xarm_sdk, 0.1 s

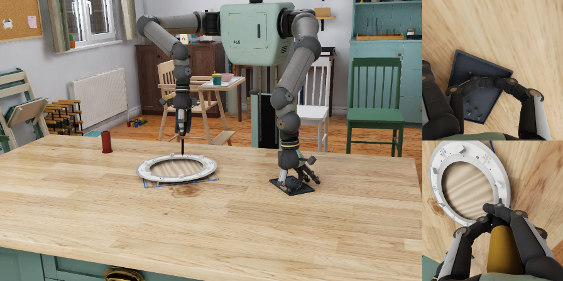R 563 -56 128, 25 12 -96, -83 -49 -28, 22, tips 0 -5 144, 23 -7 141, 0 35 146, -23 -8 141. L 647 468 3, 5 10 -99, 96 -29 2, 0, tips 0 9 129, 23 -103 129, 0 -6 130, -23 -103 129. Base. Camera 1987 1095 622, -78 -56 -28, -57 82 -4
right.set_servo_cartesian([563.0, -56.4, 128.3, -163.7, -1.3, -59.9])
right.set_gripper_position(146)
right.move_thumb(0.0, -4.6, 144.0)
right.move_index(23.0, -7.0, 140.7)
right.move_middle(0.0, 34.7, 146.3)
right.move_ring(-23.0, -8.1, 140.9)
left.set_servo_cartesian([646.5, 468.5, 3.3, 178.9, -6.1, 73.4])
left.set_gripper_position(0)
left.move_thumb(0.0, 9.3, 128.7)
left.move_index(23.0, -102.9, 128.7)
left.move_middle(0.0, -5.8, 130.4)
left.move_ring(-23.0, -102.7, 129.1)
base.move(0.0, 0.0, 0.0)

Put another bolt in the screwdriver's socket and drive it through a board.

right.set_servo_cartesian([561.3, -56.7, 128.7, -164.1, -1.1, -59.9])
right.set_gripper_position(46)
right.move_thumb(0.0, 11.4, 134.9)
right.move_index(23.0, -8.7, 139.9)
right.move_middle(0.0, 7.4, 138.3)
right.move_ring(-23.0, -9.1, 140.8)
left.set_servo_cartesian([646.0, 468.2, 1.7, 179.1, -6.0, 73.3])
left.move_thumb(0.0, 6.9, 128.7)
left.move_index(23.0, -102.3, 129.0)
left.move_middle(0.0, -4.6, 130.5)
left.move_ring(-23.0, -102.0, 129.1)
